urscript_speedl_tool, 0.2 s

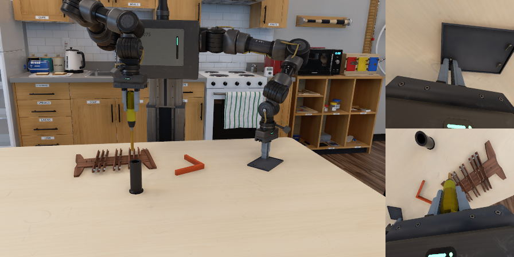R -216 247 1142, 0 100 0, -98 0 20, 29. L 327 488 1333, 0 100 0, -72 0 -69, 8. Base. Camera 503, 1 27 96, 100 -2 0

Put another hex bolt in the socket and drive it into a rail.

speedl(in_tool([0.000, 0.000, 0.000, 0.00, 0.00, 0.00]), a=5) # right
rq_move(255) # right
speedl(in_tool([0.002, 0.001, -0.003, 0.00, 0.00, 0.00]), a=5) # left
rq_move(255) # left
set_base([0.000, 0.000, 0.00])
